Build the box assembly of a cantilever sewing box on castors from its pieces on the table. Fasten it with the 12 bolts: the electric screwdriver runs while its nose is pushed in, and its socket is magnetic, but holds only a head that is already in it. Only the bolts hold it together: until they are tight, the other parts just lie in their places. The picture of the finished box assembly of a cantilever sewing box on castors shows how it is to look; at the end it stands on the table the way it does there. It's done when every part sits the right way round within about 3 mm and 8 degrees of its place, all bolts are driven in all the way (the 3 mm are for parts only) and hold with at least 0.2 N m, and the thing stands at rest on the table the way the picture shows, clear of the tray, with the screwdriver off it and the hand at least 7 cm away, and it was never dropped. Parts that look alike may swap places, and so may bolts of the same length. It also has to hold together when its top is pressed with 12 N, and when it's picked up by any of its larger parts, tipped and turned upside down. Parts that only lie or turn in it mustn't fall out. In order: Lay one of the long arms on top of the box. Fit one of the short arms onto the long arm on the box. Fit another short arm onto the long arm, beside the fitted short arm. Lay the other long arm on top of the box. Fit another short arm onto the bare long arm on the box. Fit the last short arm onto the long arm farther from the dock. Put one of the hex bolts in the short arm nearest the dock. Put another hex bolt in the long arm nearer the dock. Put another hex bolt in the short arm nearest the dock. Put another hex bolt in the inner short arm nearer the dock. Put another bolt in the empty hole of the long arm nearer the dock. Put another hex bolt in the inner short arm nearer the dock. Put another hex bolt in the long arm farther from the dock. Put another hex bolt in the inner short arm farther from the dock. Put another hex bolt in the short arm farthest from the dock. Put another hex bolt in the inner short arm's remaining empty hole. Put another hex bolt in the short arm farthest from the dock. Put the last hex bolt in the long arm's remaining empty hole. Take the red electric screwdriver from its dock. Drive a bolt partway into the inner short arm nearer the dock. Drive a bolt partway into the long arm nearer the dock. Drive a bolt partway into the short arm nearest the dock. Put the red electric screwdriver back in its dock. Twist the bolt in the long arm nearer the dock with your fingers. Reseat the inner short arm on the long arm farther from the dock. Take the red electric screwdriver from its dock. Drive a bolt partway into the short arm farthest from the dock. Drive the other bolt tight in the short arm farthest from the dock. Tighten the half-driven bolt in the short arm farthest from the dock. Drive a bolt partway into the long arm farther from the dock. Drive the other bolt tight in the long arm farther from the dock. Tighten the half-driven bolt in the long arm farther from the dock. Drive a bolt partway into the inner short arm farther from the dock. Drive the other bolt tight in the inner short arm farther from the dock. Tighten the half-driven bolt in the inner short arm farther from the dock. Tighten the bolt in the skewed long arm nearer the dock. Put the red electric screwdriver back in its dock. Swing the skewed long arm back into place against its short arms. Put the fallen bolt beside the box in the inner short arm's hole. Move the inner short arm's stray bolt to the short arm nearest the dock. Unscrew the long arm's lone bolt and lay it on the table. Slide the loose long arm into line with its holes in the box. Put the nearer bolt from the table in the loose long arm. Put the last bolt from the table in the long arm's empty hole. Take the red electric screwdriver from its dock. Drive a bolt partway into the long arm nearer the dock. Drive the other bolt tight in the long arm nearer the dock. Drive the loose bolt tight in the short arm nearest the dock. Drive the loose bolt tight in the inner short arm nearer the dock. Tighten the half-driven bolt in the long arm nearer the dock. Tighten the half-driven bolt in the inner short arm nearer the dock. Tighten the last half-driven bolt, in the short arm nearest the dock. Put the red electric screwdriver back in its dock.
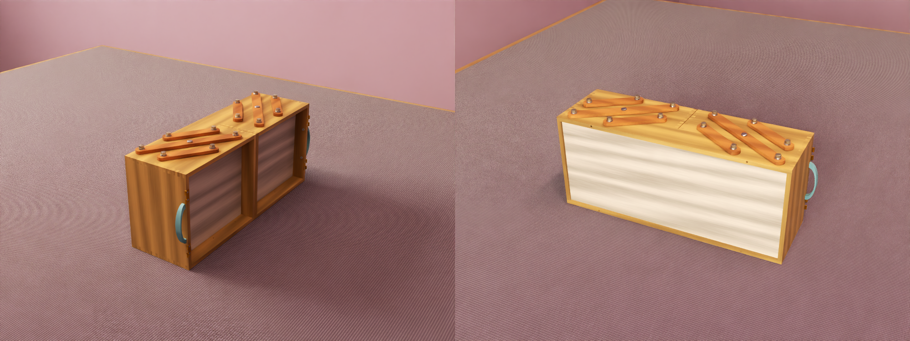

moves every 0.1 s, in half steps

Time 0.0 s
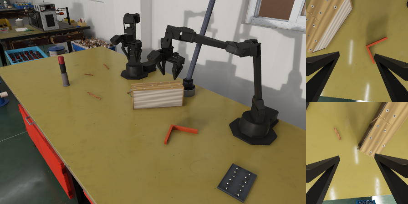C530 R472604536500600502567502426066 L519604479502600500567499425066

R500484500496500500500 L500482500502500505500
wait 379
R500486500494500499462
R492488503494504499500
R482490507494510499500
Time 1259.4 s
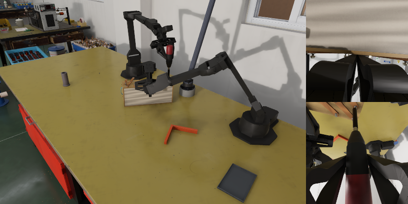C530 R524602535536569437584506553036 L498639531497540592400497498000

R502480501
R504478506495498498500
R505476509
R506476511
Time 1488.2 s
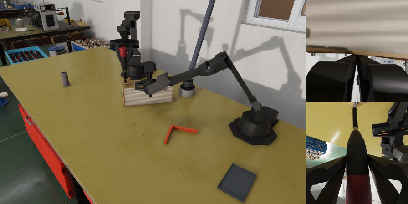C530 R463599515497569428600505500035 L498639531497540592400497498000

hold
hold
hold
hold
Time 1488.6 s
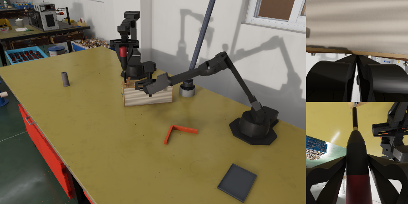C530 R463599515497569428600505500035 L498639531497540592400497498000

hold
hold
hold
hold
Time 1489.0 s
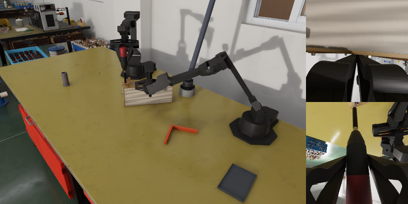C530 R463599515497569428600505500035 L498639531497540592400497498000

hold
hold
hold
hold
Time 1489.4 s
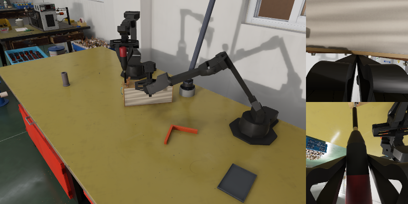C530 R463599515497569428600505500035 L498639531497540592400497498000

hold
hold
hold
hold
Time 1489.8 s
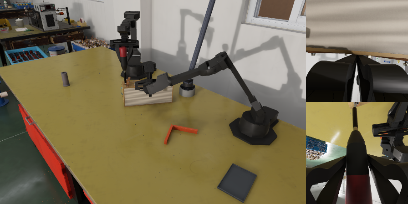C530 R463599515497569428600505500035 L498639531497540592400497498000

hold
hold
hold
R499478497
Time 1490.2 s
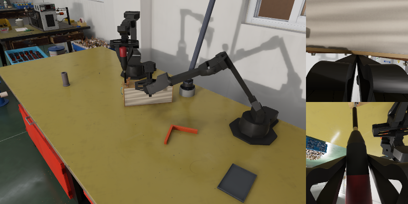C530 R463599515497569428600505500035 L498639531497540592400497498000

R505478498
R510480498494498499500
R512484499
R514486498
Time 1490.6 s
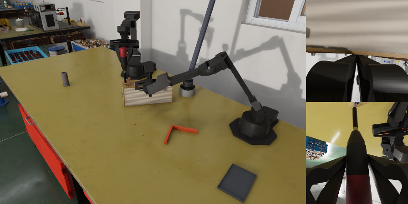C530 R463599515497570428600504500035 L498639531497540592400497498000

R510488498
R508488497
R506488496
R506488496
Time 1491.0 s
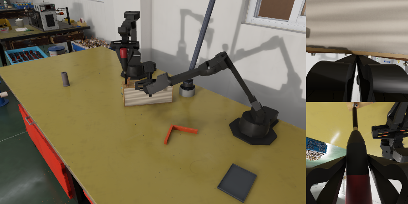C530 R464601515497570428600504500035 L498639531497540592400497498000

R506488496
R506488496
R506486496
R506486496
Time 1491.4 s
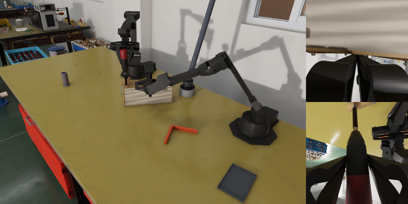C530 R464602515497570428600504500035 L498639531497540592400497498000

hold
hold
hold
hold
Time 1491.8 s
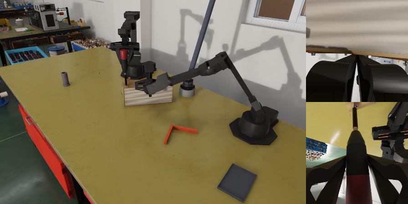C530 R464602515497569428600504500035 L498639531497540592400497498000

hold
hold
hold
hold
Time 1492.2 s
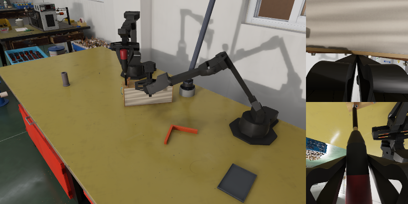C530 R464602515497569428600504500035 L498639531497540592400497498000

R503482499
R497480501494500499500
R494476504494502499500
R491476505
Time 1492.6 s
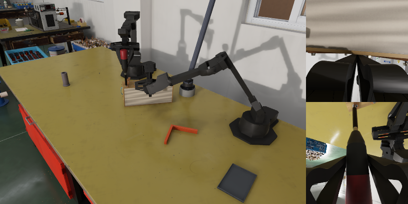C530 R464602515498569428600504501035 L498639531497540592400497498000

R490474502
R490474498
R492474494
R497474492493500501500
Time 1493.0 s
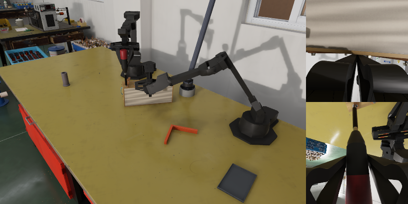C530 R464602515498569428600504501035 L498639531497540592400497498000

R501476492
R502478495
R503478497494498499500
R506478501
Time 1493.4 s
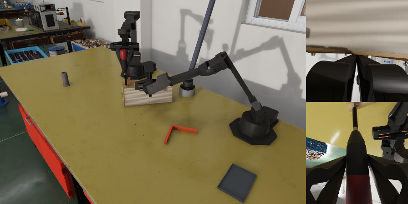C530 R464602515497569428600504500035 L498639531497540592400497498000

R505476504
R498474505494502499500
R494476504
R493478501
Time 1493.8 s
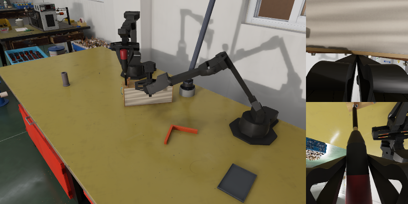C530 R464602515498569428600504501035 L498639531497540592400497498000

R492478499
R491476496
R494474495
R500474496
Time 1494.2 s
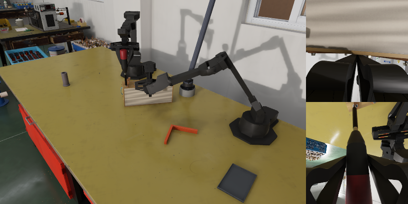C530 R464602515498569428600504501035 L498639531497540592400497498000

R502474496493500501500
R497474501
R497474503493500501500
R496474505
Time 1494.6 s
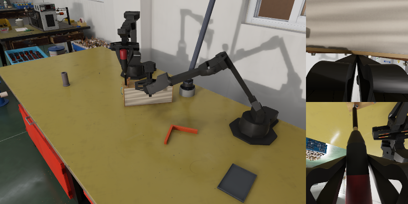C530 R464602515497569428600504500035 L498639531497540592400497498000

hold
hold
hold
hold
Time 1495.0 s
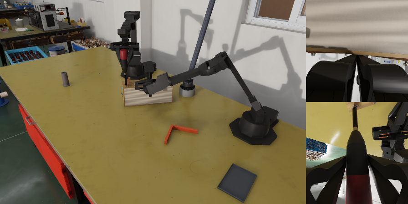C530 R464602515498569428600504500035 L498639531497540592400497498000

hold
hold
hold
hold
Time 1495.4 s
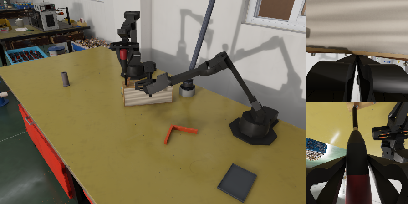C530 R464602515498569428600504500035 L498639531497540592400497498000

hold
hold
hold
hold
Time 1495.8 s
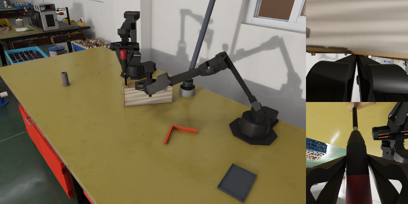C530 R464602515498569428600504500035 L498639531497540592400497498000

hold
hold
hold
hold
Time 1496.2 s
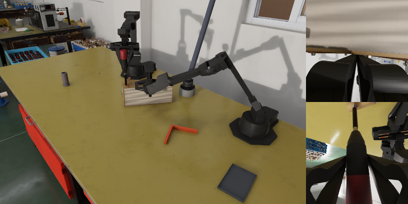C530 R464602515498569428600504500035 L498639531497540592400497498000

hold
hold
hold
hold
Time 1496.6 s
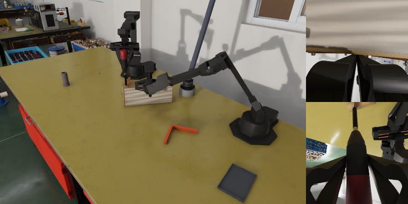C530 R464602515498569428600504500035 L498639531497540592400497498000

hold
hold
hold
hold
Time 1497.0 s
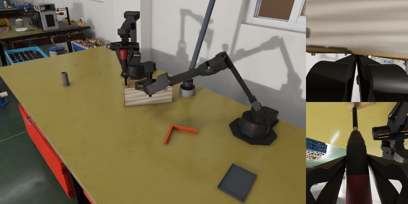C530 R464602515498569428600504500035 L498639531497540592400497498000

hold
hold
hold
hold
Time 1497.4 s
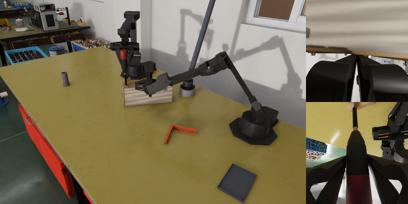C530 R464602515498569428600504500035 L498639531497540592400497498000

hold
hold
hold
hold
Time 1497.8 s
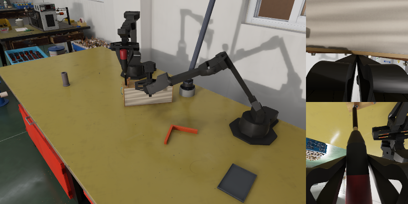C530 R464602515498569428600504500035 L498639531497540592400497498000

hold
hold
hold
hold
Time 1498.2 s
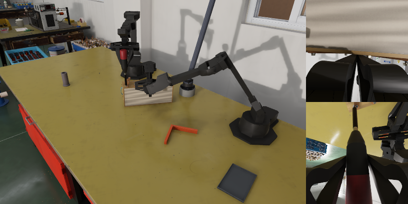C530 R464602515498569428600504500035 L498639531497540592400497498000

hold
hold
hold
hold
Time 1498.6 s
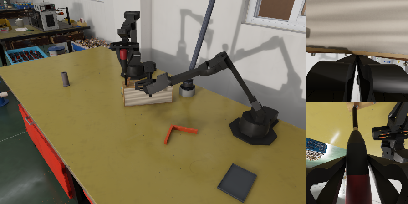C530 R464602515498569428600504500035 L498639531497540592400497498000

hold
hold
hold
hold
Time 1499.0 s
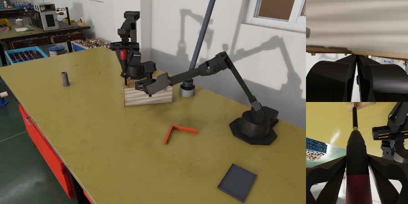C530 R464602515498569428600504500035 L498639531497540592400497498000

hold
hold
hold
hold
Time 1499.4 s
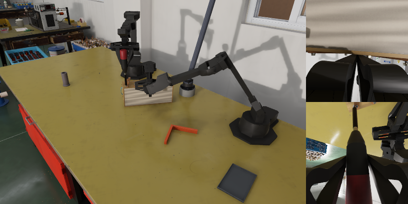C530 R464602515498569428600504500035 L498639531497540592400497498000

hold
hold
hold
hold
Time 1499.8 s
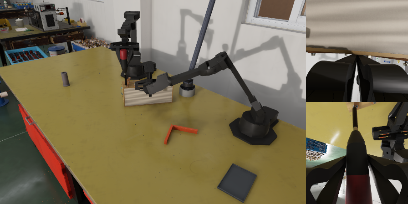C530 R464602515498569428600504500035 L498639531497540592400497498000

hold
hold
hold
hold
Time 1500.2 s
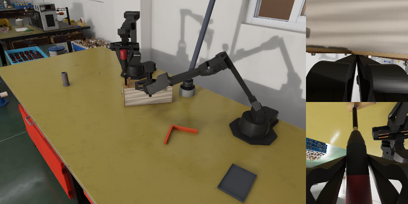C530 R464602515498569428600504500035 L498639531497540592400497498000

hold
hold
hold
hold
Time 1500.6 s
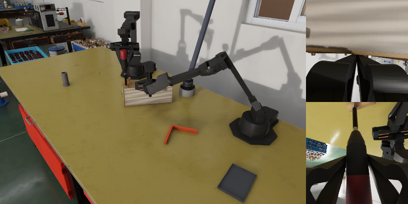C530 R464602515498569428600504500035 L498639531497540592400497498000

hold
L503504499
L503494503499502502500
L503480508500502504500
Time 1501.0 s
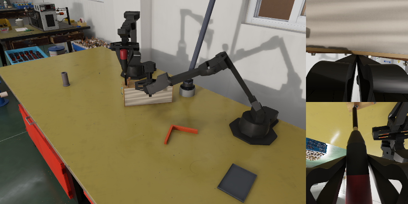C530 R464602515498569428600504500035 L498639531497540592400497498000

L501460507501502507500
L499442506503502508500
L499426506502500510500
L497412507499500513500
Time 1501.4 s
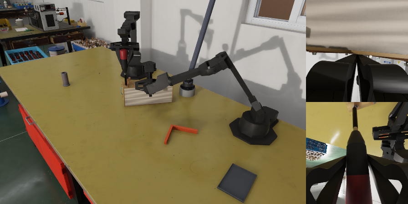C530 R464602515498569428600504500035 L498638531498540591400498498000

L498404510493496515500
L498408514486492518500
L499414522473486521500
L498418530462480527500
